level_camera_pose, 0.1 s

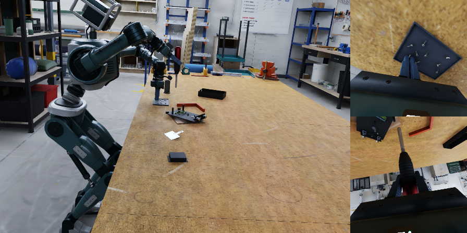R 34 224 1693, 79 60 15, -19 0 98, 34. L -85 496 1953, -3 100 -2, 34 0 -94, 2. Base. Camera 511, 2 30 95, 100 -6 0
R508556673579560515481500598034 L479624738497600498534500406002 B500500500

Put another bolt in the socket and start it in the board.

R508556673579560515481500598000 L479622738497600498533499406000
